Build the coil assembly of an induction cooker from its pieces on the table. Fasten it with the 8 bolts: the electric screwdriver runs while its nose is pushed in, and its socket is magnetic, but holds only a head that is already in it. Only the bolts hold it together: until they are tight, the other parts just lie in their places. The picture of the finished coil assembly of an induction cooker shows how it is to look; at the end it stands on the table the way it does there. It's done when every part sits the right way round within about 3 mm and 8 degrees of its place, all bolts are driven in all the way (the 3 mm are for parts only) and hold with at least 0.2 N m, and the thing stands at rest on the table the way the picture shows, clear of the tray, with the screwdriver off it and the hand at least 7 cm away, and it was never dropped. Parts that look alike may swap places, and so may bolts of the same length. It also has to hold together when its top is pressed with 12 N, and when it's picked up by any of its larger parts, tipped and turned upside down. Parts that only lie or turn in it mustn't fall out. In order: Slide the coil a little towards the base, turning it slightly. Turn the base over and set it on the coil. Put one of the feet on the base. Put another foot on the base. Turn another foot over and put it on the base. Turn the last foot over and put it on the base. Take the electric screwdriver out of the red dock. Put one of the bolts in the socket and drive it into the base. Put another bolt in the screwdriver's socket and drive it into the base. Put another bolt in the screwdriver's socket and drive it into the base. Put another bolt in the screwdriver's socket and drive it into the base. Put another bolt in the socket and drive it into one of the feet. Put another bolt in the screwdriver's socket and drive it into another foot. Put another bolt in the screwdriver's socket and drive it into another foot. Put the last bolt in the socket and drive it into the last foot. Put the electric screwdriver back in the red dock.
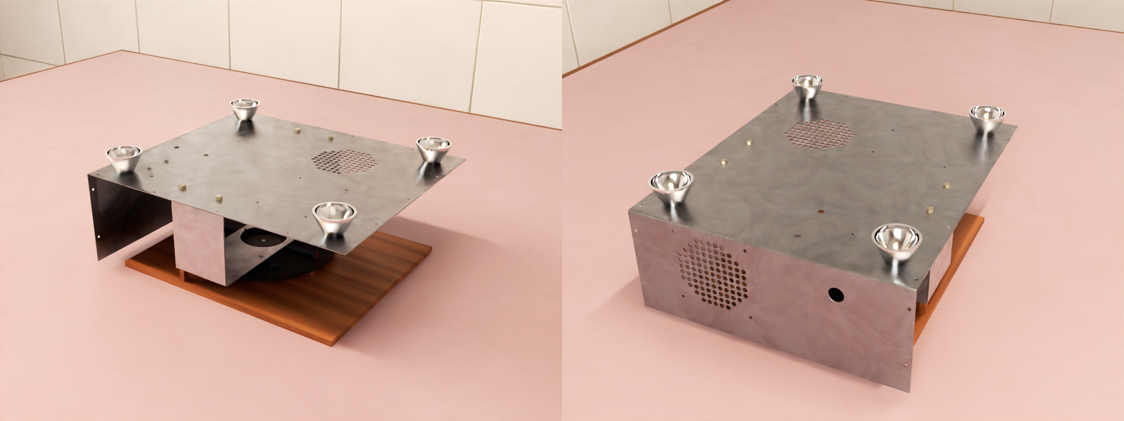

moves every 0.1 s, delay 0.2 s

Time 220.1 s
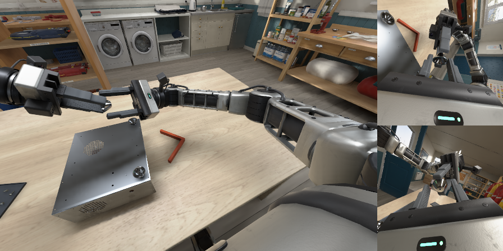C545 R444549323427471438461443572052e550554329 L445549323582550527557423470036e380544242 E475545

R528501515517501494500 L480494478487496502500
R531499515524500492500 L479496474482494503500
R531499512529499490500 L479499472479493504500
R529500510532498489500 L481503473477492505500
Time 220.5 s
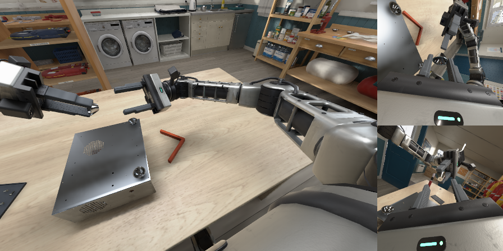C545 R453550329425485436459434563052e557547331 L438548316580554525559422481036e378541237 E475545

R528501507532497488500 L483506475476491506500
R526502506532495488500e516464497 L485509477477490507500
R525503505532493488500 L486511478478489508500e497491492
R525503504531491487500e508469496 L487514479478488508500
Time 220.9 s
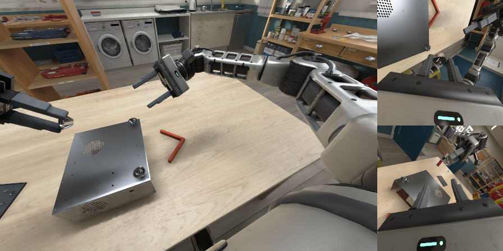C545 R466550334428527437446421528052e568533331 L430549305573567514565425515036e375535231 E475545

R527505504530489486500 L489517480478488509500
R528502505529487486500 L490517482480488510500
R529505504528487484500 L489521482481487510500
R530505504527486483500 L489524483481486510500
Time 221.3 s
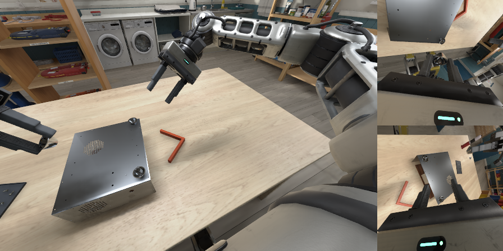C545 R478551336444567451431430483052e572519329 L424554295563578502567444549036e374532227 E475545

R532505504525484483500e502479494 L489528483481486511500
R533507504523484483500 L490532484483486512500
R534509505520485483500 L491537485485487512500
R531509505516488484500 L493539487488489510500
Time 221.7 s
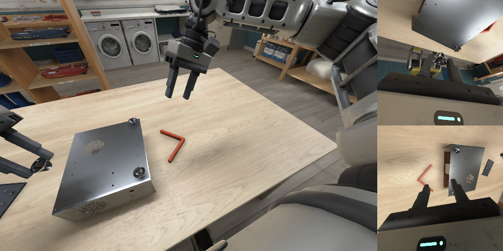C545 R491553338472593475426463444052e574510327 L420565288551585490561473575036e373532225 E475545

R524507504512491488500 L495539490491492507500
R515505503507494492500 L497535494494495505500
R507503502503497496500 L498527498
R502501501 L499519499
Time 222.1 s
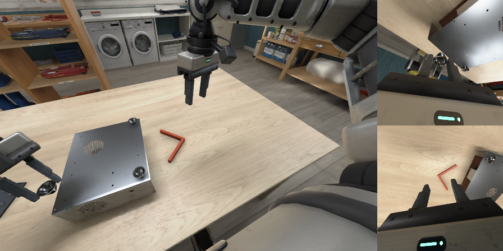C545 R504556340496600497434495425052e576507325 L416582282541589480549497587036e373535224 E475545

L500512500
R500500499500500500500 L500506500
hold
R500500500
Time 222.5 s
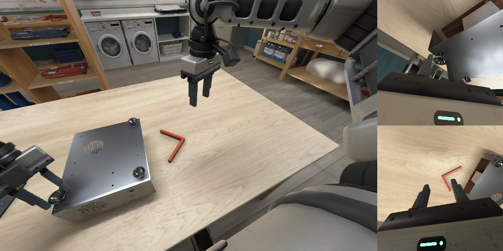C545 R506557340500600500436500424052e576507325 L416591281539590479548500588036e374538224 E475545

hold
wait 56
L501501500
hold
L502502500
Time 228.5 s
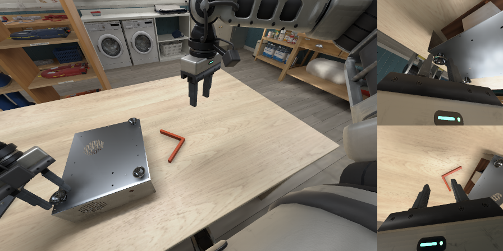C545 R506557340500600500436500424052e576507325 L416591281539590479548499588036e374538224 E475545

L502503500
L502503500
L501503500
hold
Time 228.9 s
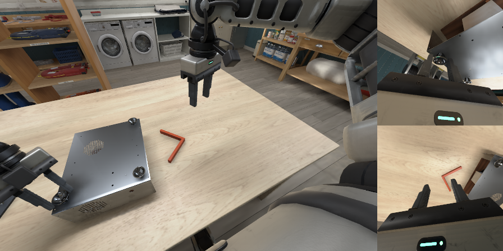C545 R506557340500600500436500424052e576507325 L417592281539590479548499588036e374538224 E475545

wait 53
L499500500
hold
hold
hold
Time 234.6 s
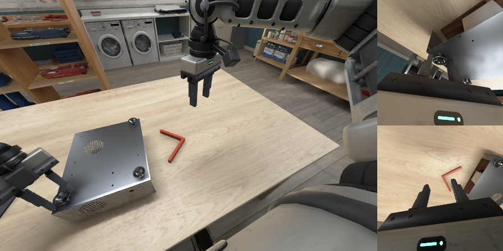C545 R506557340500600500436500424052e576507325 L417593281539590479548499588036e374539224 E475545

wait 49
L500500500500500500514
L500500500500500500512
hold
hold
hold
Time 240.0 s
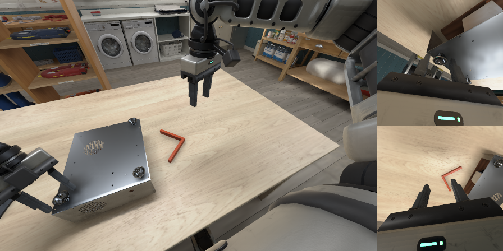C545 R506557340500600500436500424052e576507325 L417593281539590479548499588048e374539224 E475545

L500498500
L500495500
L500487499500499501500e499492500
L500479499
L501469498500497503500
